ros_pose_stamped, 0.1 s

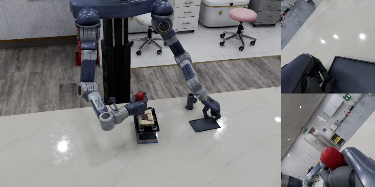R 428 -40 248, -78 63 8, 63 77 10, 0, tips 35 62 103, 20 36 71, 5 36 68, -9 32 63, -22 31 60. L 476 363 7, 4 5 -100, -70 -71 -7, 0, tips 17 -36 106, 19 -58 108, 7 -44 74, -10 -40 66, -21 -39 60. Base. Camera 1620 -558 1149, -76 32 -57, 38 93 2
right_pose: {position: {x: 0.4275, y: -0.0404, z: 0.2480}, orientation: {x: -0.193, y: -0.648, z: -0.279, w: 0.681}}
right_gripper: {position: 0.0000}
right_thumb: {thumb_x: 0.0351, thumb_y: 0.0625, thumb_z: 0.1030}
right_index: {index_x: 0.0196, index_y: 0.0357, index_z: 0.0707}
right_middle: {middle_x: 0.0054, middle_y: 0.0364, middle_z: 0.0682}
right_ring: {ring_x: -0.0091, ring_y: 0.0324, ring_z: 0.0630}
right_little: {little_x: -0.0218, little_y: 0.0313, little_z: 0.0601}
left_pose: {position: {x: 0.4761, y: 0.3628, z: 0.0073}, orientation: {x: -0.925, y: 0.380, z: -0.011, w: 0.033}}
left_gripper: {position: 0.0000}
left_thumb: {thumb_x: 0.0174, thumb_y: -0.0359, thumb_z: 0.1062}
left_index: {index_x: 0.0186, index_y: -0.0579, index_z: 0.1079}
left_middle: {middle_x: 0.0066, middle_y: -0.0438, middle_z: 0.0742}
left_ring: {ring_x: -0.0095, ring_y: -0.0404, ring_z: 0.0661}
left_little: {little_x: -0.0212, little_y: -0.0393, little_z: 0.0598}
base: {forward: 0.0000, left: 0.0000, turn_left: 0.000}

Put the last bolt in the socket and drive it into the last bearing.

right_pose: {position: {x: 0.4287, y: -0.0404, z: 0.2417}, orientation: {x: -0.194, y: -0.639, z: -0.279, w: 0.691}}
right_thumb: {thumb_x: 0.0340, thumb_y: 0.0645, thumb_z: 0.1021}
right_index: {index_x: 0.0219, index_y: 0.0457, index_z: 0.0547}
right_middle: {middle_x: 0.0046, middle_y: 0.0453, middle_z: 0.0562}
right_ring: {ring_x: -0.0111, ring_y: 0.0444, ring_z: 0.0550}
right_little: {little_x: -0.0215, little_y: 0.0394, little_z: 0.0492}
left_pose: {position: {x: 0.4774, y: 0.3623, z: 0.0021}, orientation: {x: -0.923, y: 0.382, z: -0.011, w: 0.032}}
left_thumb: {thumb_x: 0.0173, thumb_y: -0.0358, thumb_z: 0.1061}
left_index: {index_x: 0.0182, index_y: -0.0580, index_z: 0.1078}
left_middle: {middle_x: 0.0066, middle_y: -0.0438, middle_z: 0.0737}
left_ring: {ring_x: -0.0095, ring_y: -0.0404, ring_z: 0.0662}
left_little: {little_x: -0.0211, little_y: -0.0394, little_z: 0.0599}
base: {forward: 0.0000, left: 0.0002, turn_left: 0.000}
